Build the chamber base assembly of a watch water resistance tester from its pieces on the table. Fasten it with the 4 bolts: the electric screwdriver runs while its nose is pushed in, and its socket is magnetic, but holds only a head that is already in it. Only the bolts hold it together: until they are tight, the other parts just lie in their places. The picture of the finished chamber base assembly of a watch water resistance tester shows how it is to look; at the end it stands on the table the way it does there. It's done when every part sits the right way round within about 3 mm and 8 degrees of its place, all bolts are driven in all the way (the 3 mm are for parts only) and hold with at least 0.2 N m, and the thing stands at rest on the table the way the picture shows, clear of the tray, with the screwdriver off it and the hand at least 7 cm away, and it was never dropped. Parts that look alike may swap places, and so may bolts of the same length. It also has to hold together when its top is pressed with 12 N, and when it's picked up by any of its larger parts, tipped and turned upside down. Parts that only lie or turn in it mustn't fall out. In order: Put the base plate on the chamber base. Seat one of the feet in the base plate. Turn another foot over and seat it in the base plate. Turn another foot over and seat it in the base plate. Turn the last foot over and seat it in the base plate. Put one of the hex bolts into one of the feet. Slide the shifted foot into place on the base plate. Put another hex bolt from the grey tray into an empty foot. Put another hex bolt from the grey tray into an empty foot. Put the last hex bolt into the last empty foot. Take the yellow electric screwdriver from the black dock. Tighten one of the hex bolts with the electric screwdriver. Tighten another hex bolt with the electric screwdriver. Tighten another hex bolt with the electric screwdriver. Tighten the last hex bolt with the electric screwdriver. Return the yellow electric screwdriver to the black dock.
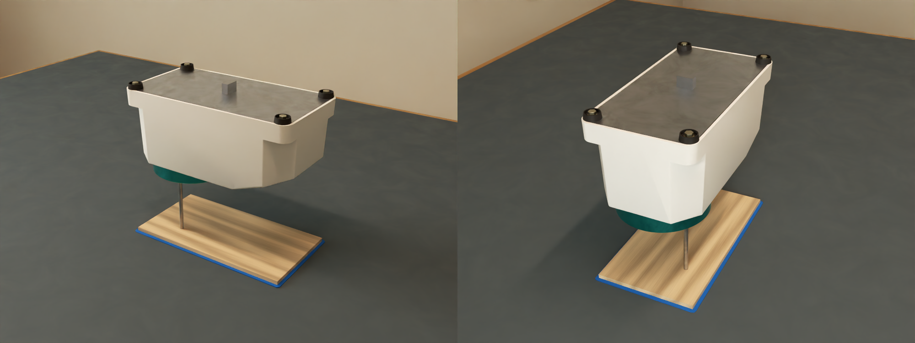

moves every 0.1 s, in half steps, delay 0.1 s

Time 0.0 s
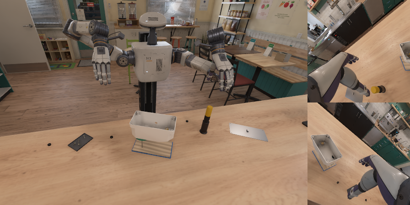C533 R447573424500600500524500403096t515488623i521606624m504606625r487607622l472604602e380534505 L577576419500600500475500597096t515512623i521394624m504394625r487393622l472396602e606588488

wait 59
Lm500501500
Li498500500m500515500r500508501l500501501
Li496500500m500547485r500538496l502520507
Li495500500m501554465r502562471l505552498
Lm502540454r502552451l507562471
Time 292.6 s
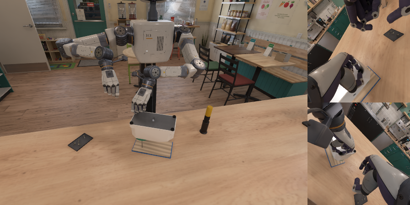C533 R452601426499600499541499409017t517524606i517569608m507543574r490540566l479539559e370557491 L483620416500600500551500586004t518468607i519442608m506456564r490458557l479459552e568581479

Lt500507501i499490500m500501503r500500502l500501502
Lt499504500m500500506r500501504l500501504
Li499496500m500501507l500501503
Lm500500506
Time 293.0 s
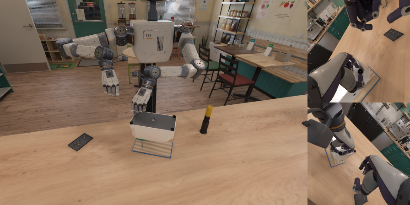C533 R452601426499600499541499409017t517524606i517569608m507543574r490540566l479539559e370557491 L483620416500600500551500586015t518474607i518432608m506456569r490459560l479460555e568581479

Lm500500504r500500502l500500502
hold
Lr500500502
Lm500500501r500501504l500501503
Lr500501503
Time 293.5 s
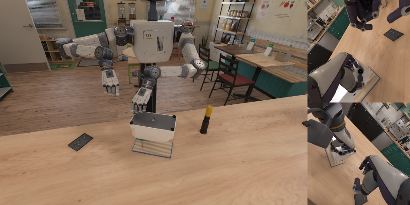C533 R452601426499600499541499409017t517524606i517569608m507543574r490540566l479539559e370557491 L483620416500600500551500586015t517474607i517432608m506456574r490459563l478460557e568581479

hold
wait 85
Rt500505500i500495500
R494506499500496500500 L500498500
R487516496500488500500i500495500 L500494500
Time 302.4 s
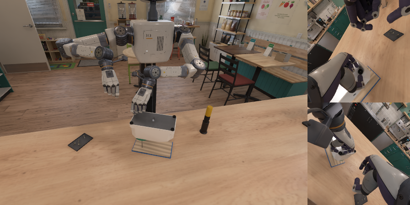C533 R452601426499600499541499409016t517525607i517568608m507543574r490540566l479539559e370557491 L483620416500600500551500586015t517474607i517432608m506457574r490460566l478461560e568581479

R475528494500480500500i500496500 L500486500
R465540493500470500500t500501500 L502478500t500499499i500501499
R452554489500460500500t500502500 L512468500497500507500t500499500
R443566487500452500500t500500499i500498499 L525460502494500513500
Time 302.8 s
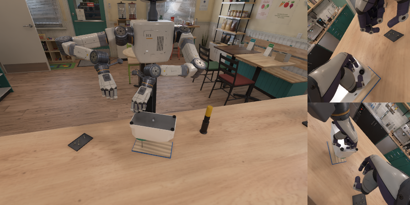C533 R448607425499600499553500415009t517529607i518563608m507543574r490540566l479539559e368554495 L484617416499600500551500586015t517474607i517432608m506457574r490460566l478461560e568580479

R439570485500448500500t501502499i501497499m500500498r500501498l500500498 L539454506491500520500t500499500
R437570484500446500500m500500497r500500497l501500497 L550446508490500524500
R435572484500446500500m500500497r500500497 L562440508487500530500
R433574484500444500500t499500501i499502501m499500502r500500502l500500502 L571436511483502535500
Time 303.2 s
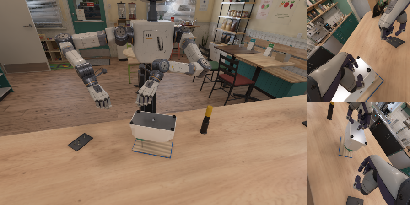C533 R433623422499600500583501444005t518532606i519560607m507543571r490540563l479539557e367554497 L492606417484598492550515585013t517473606i517433607m506457574r490460566l478461560e584582485

R430576483500442500500t499500501r500500502l500500502 L579434512482502537500
R432576482500442500500r500500502 L579432514482502539500e591514567
R432578482500442500500m500500501r500500501l500500501 L579434512482502539500
R433578484498442500500 L575436511482502539500
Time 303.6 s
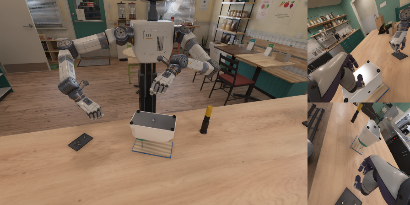C533 R418639419499600500598501481006t517532607i518562608m506543574r490540565l479539559e372566491 L507591420458589480543539581013t517473606i517433607m506457574r490460566l478461560e603585498

R437574486498444500500 L564446508485500533500
R443570485500450502500 L552456508488500528500
R453564487500458502500 L537470504491502520500
R462556490500466502500 L527480502494500513500
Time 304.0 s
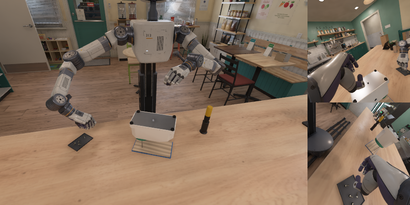C533 R407653416501600500599499515006t517532607i518562608m506543574r490540566l479539560e381575483 L518580421441576472534555576013t517473606i517433607m506457574r490460566l478461560e611586507

R474544492501478504500 L514490500497500509500
R485532494499488504500
R491520497498494502500
R496512499
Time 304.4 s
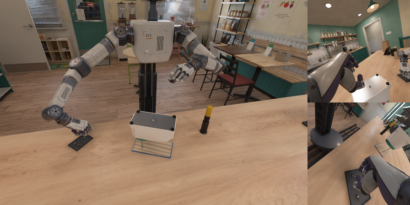C533 R401662414500600500595500532006t517532607i518562608m506543574r490540566l479539560e391582474 L522577421436571470530559575013t517473606i517433607m506457574r490460566l478461560e613586510

R500506500
R500502500500500502500
hold
hold
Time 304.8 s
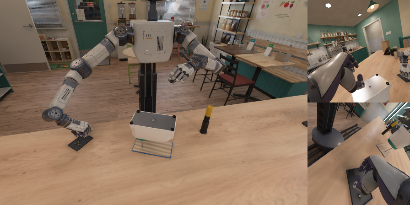C533 R401664414500600500594500533006t517532607i518562608m506543574r490540566l479539560e393582474 L521578421436571470530559575013t517473606i517433607m506457574r490460566l478461560e613586510

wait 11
R500502500
R500504500
R502506498
R503508495
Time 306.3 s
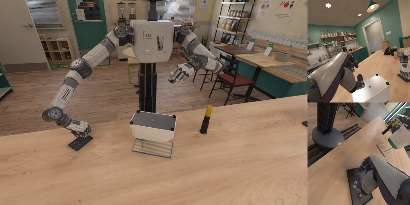C533 R401665414499600500594501533006t517532607i518562608m506543574r490540566l479539560e393583473 L521577421436571470530559575013t517473606i517433607m506457574r490460566l478461560e613586510

R503510495
R502510498
R500510498
R502510498 L500500502
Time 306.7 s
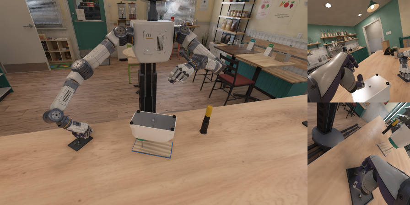C533 R401667414499600500594501533006t517532607i518562608m506543574r490540566l479539560e396584471 L521578421436571470530559575013t517473606i517433607m506457574r490460566l478461560e613586510

R502510498
R502510498
R500508500
R500506500
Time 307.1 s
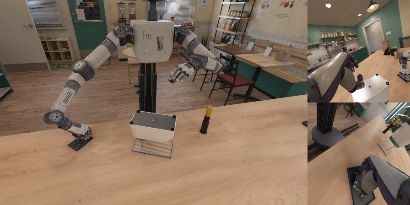C533 R401668413499600500594501533006t517532607i518562608m506543574r490540566l479539560e398585470 L521578421436571470530559575013t517473606i517433607m506457574r490460566l478461560e614586510

R498506500
R500508500
R500500500
hold
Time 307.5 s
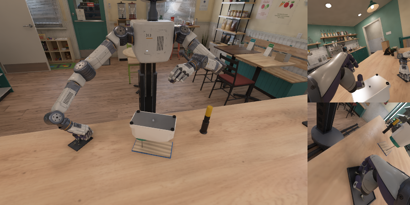C533 R402669413500600500594500533006t517532607i518562608m506543574r490540566l479539560e399585469 L522577422436571470530559575013t517473606i517433607m506457574r490460566l478461560e614586510

hold
hold
hold
hold
hold
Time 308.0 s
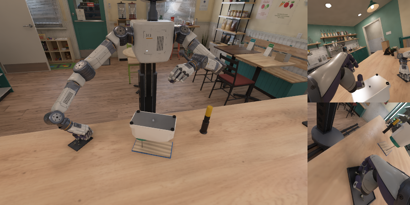C533 R402669413499600500594501533006t517532607i518562608m506543574r490540566l479539560e398585470 L521578421436571470530559575013t517473606i517433607m506457574r490460566l478461560e614586510

Rt500501500i500499500
R498502500t500502499i500498499
R496502499t501503498i501497498m500500497r500500497l500500498
R493502497
R493504497m500500497r500500497l501500497
Rt500501500i500499500m500500497r500500497
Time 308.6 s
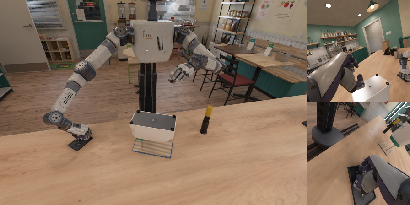C533 R400669413499600500594501533001t518535605i519559606m506543571r490540563l479539557e400585469 L521578421436571470530559575013t517473606i517433607m506457574r490460566l478461560e614586510

R496502499m500500497l501500498
Rt500501500m500500497r500501498l500501498
Rt500501500i500499500m500501498r500501498
Rt499498501i499501502m500501504r500500505l500500503
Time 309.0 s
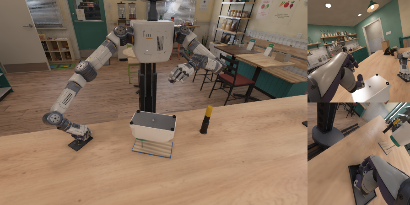C533 R400669413499600500594501533000t518536605i519558606m506544567r490541560l479540555e402585468 L521578421436571470530559575013t517473606i517433607m506457574r490460566l478461560e614586510

Ri499502502m500501505r500499505l500500503
Ri499502502m500501504l500500503
Rt500500501i499502502m500500502r500500502l500500502
Rm500500502
Ri499502502
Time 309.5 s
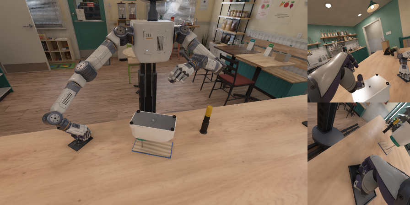C533 R400669413499600500594500533002t517535607i518559608m506544574r490540566l479540559e401585468 L521577421436571470530559575013t517473606i517433607m506457574r490460566l478461560e614586510

Rm500500502
Ri499503502
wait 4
R502502500
R504502499
R502504500
R502506500
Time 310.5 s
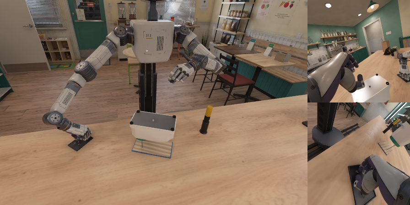C533 R400669413499600500594501533002t517535607i518560608m506544574r490540566l479540559e401585468 L521577421436571470530559575013t517473606i517433607m506457574r490460566l478461560e614586510

R500508500
R500510500
R500500500
Ri499503502
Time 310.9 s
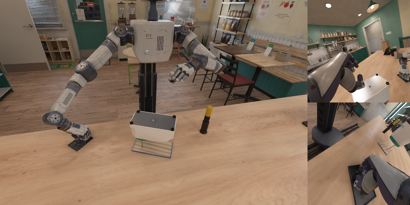C533 R400669413500600500594500533002t517535607i518560608m506544574r490540566l479540559e402585467 L522577422436571470530559575013t517473606i517433607m506457574r490460566l478461560e614586510

hold
hold
Ri500501501
hold
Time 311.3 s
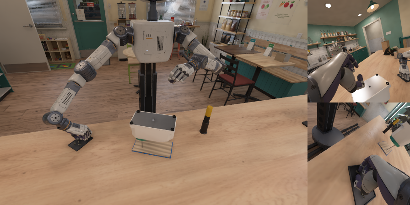C533 R400669413499600500594501533003t517535607i518561608m506544574r490540566l479540559e401585468 L522578421436571470530559575013t517473606i517433607m506457574r490460566l478461560e614586510

Ri500500501
hold
Ri499500500
hold
hold
hold
hold
Ri500499500
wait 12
Ri500499500
Ri500499499
hold
hold
hold
Ri500500501
R500502500t500501500i500498501
Rt500501499i500499500m500500499
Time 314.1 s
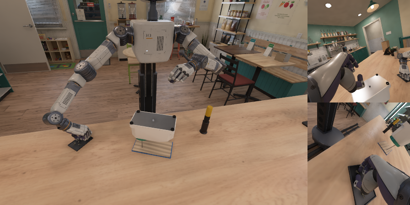C533 R400669413499600500594501533002t517535607i518559608m506544574r490540566l479540559e401585468 L521578421436571470530559575013t517473606i517433607m506457574r490460566l478461560e614586510

R500504500t501504498i501496498m500499497r500500498l500500498
Rt501506497i501495497m500500497r500500497
Rm500500497r500500497l501500497
R500500500i500498500m500500497r500500497
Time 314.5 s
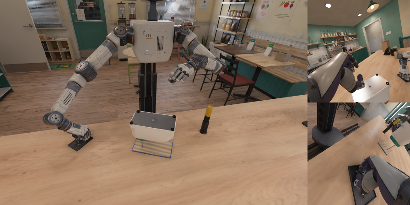C533 R400669413499600500594501533000t518538605i519555606m506544572r490540564l479540558e401585468 L521578421436571470530559575013t517473606i517433607m506457574r490460566l478461560e614586510

Rt500503499i500498500m500500497r500500497l501500498
Rm500500497r500500497l500500498
Rt500504498i501496498m500500497r500500497l500500498
R500502500m500500497r500500497l500500498
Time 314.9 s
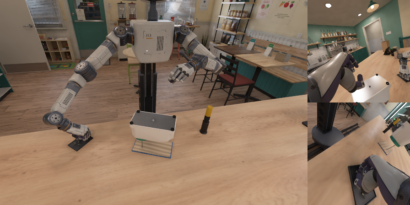C533 R400669413499600500594501533000t518539605i519555606m507544568r490540560l479540555e401585468 L521577421436571470530559575013t517473606i517433607m506457574r490460566l478461560e614586510

Rm500500497l500501498
Rt500505498i500496499m500500497r500501498l500501498
Rm500501498
Rl500501499
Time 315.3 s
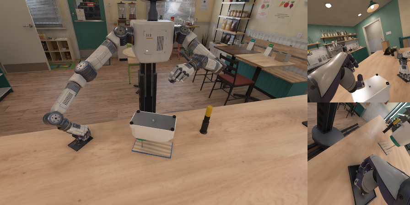C533 R400669413499600500594501533000t518539605i519554606m507544564r491540558l479541552e401585468 L521577421436571470530559575013t517473606i517433607m506457574r490460566l478461560e614586510

Rm500501499r499501499
hold
Rr499501499
Rr500502499
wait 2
Re520522501
Re520522501
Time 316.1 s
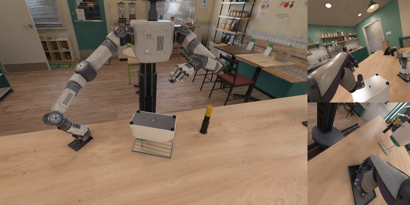C533 R400669413499600500594501533000t518539606i519554607m507545563r490543556l478542551e401585468 L521577421436571470530559575013t517473606i517433607m506457574r490460566l478461560e614586510

R498504502t501504498i501497498 L504502499
R496496503 L515502504
R498488500t500503498 L528500508
R502480500i500498499 L544500511
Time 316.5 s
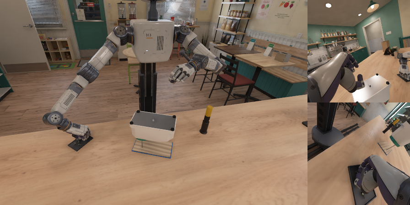C533 R400669413499600500594501533000t518540606i519554607m507545563r490543556l478542551e402588470 L524578422436571470530559575013t517473606i517433607m506457574r490460566l478461560e616585512

R508472499502502500500 L565500516
R514458502504506499500t500503499i500497499 L586500519
R527444502508508499500m500500501 L600502521
R537432504510512500500r500500501 L605504524
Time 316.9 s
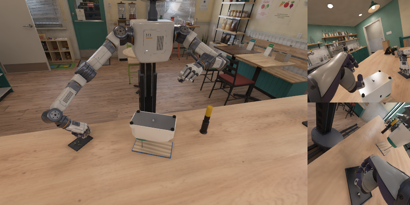C533 R402663413499600501595500531000t518540605i519554607m507545563r490543556l478542551e398588473 L536578425436571470530559575013t517473606i517433607m506457574r490460566l478461560e622582520

R549424504512516500500e465488522 L599506525
R557420505516518501500 L586514521
R564416506518518501500 L567522514
R567414504518520499500 L543528505
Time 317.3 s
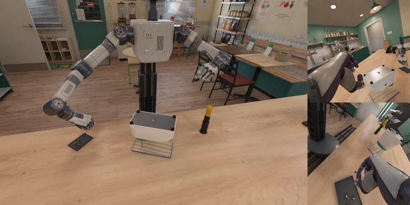C533 R413645414499599512598499520000t518540606i519554607m507545563r490543557l478542551e390585479 L558580430436571470530559575013t517473606i517433607m506457574r490460566l478461560e630580535

R567414502518520499500l500500501 L520532499
R565412502518520501500 L499532496
R565412504518520501500e496484488 L487532494
R564412506518522501500m500500501 L483524493
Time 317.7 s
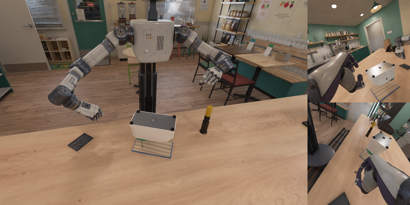C533 R426629415500597523600498507000t518540606i519554607m507545563r490543557l478542552e389583478 L562585430436571470530559575013t517473606i517433607m506457574r490460566l478461560e629582537

R566416506520522499500 L485518492
R570420505518520499500 L489510494
R576432504518520501500 L493506497
R582446503518520501500
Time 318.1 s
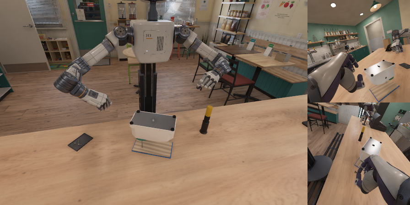C533 R440611417504594535600499492000t518540606i519554607m507545564r490543557l478542552e390581474 L559589429436571470531559575013t517473606i517433607m506457574r490460566l478461560e627585535

R588460504518520501500 L500502500
R596476507518520501500
R603490510518520501500
R605498510518520499500
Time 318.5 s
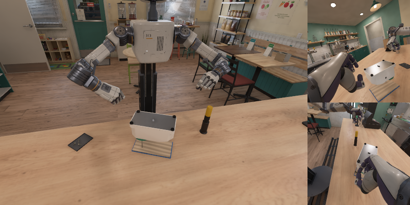C533 R461602419509588547597503476000t518540606i519554607m507545564r490543557l478542552e399583468 L558590428436571470530559575013t517473606i517433607m506457574r490460566l478461560e627585535

R607500511518522499500
R607502511516522501500e544514481
R607502511516520501500
R609500511516520501500
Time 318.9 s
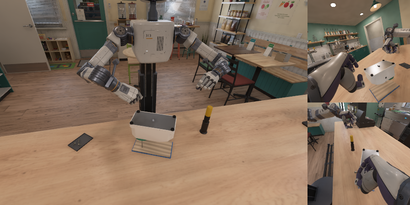C533 R481601421516582555593507463000t518540606i519554607m507545564r490543557l478542552e406586465 L558590428436571470531559575013t517473606i517433607m506457574r490460566l478461560e627585535

R609500511518520501500
R609500509518520501500
R607498509516522501500
R607494511516522499500
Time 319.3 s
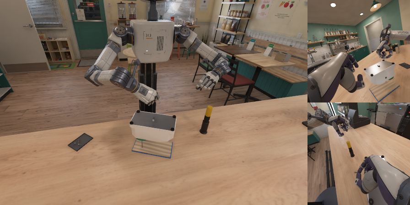C533 R505601423523574563587514452000t518540606i519554607m507545564r490543557l478542552e419589460 L558590428436571470530559575013t517473606i517433607m506457574r490460566l478461560e627585535

R607494513516520499500
R605492512516520501500
R605490510516520501500
R603490510516520501500
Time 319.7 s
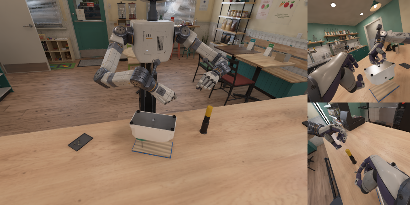C533 R531599426534565568577522440000t518540606i519554607m507545564r490543557l478542552e437590457 L558590428436571470531559575013t517473606i517433607m506457574r490460566l478461560e627585535

R593494510516518501500t500502499
R580492508512516500500i501496498
R562494506510514500500e540492494
R543494503506510501500
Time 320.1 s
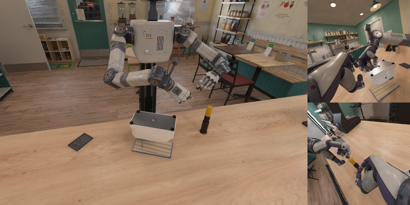C533 R548597428541559570570529435000t518540606i519554607m507545564r490543557l478542552e447590456 L559590428436571470530559575013t517473606i517433607m506457574r490460566l478461560e627585535

R525496502504506499500t500503499
R511500502
hold
R500500500
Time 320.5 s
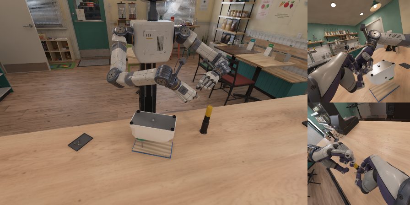C533 R554597429544556570567531433000t518540606i519554607m507545564r490543557l478542552e451589455 L559590428436571470530559575013t517473606i517433607m506457574r490460566l478461560e627585535

hold
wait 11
L498502498498502498500
L496506499
L493512497495502497500
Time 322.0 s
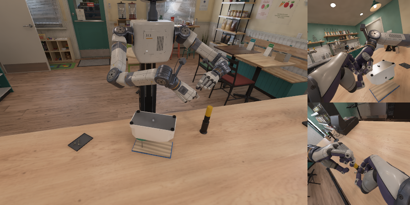C533 R554597429544556570567531433000t518540606i519554607m507545564r490543557l478542552e451589455 L558590428436571470531560574013t517473606i517433607m506457574r490460566l478461560e626586535

L491516495493502497500
L489516494493502497500
L489514496
L491510495498500498500
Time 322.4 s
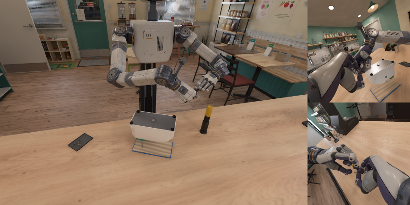C533 R554597429544556570567531433000t518540606i519554607m507545564r490543557l478542552e451589455 L556593427437571468534562571013t517473606i517433607m506457574r490460566l478461560e625589534

Rt501502499 L493508497
L496506499
L496504499
Rt500503499
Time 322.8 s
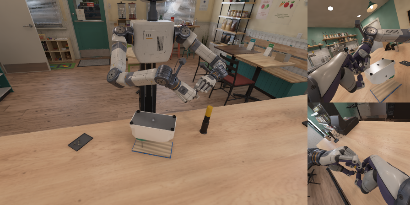C533 R554597429544556570567531433000t518540606i519553607m507545564r490543557l478542552e451589455 L555595427438571467534562571013t517473606i517433607m506457574r490460566l478461560e624589533

hold
hold
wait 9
Lt500496500i500504500
hold
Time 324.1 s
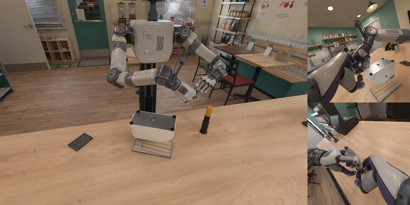C533 R554597429544556570567531433000t518540606i519554607m507545564r490543557l478542552e451589455 L555595427438571467534562571012t517472606i517434607m506457574r490460566l478461560e624589533

Li500505500
Lt500498500i500505500
Lt500498500i501505500
Lt500498500i501505500
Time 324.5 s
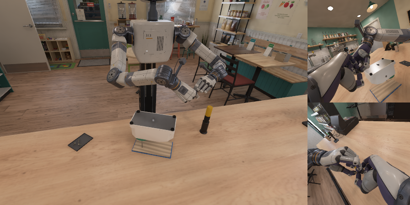C533 R554597429544556570567531433000t518540606i519554607m507545564r490543557l478542552e451589455 L555595427438571467534562571005t517468606i518440608m506457574r490460566l478461560e624589533

Lt500497500i500505500
Lt500498500i500505500
Lt500502500i500505500
Lt500503500i501505500
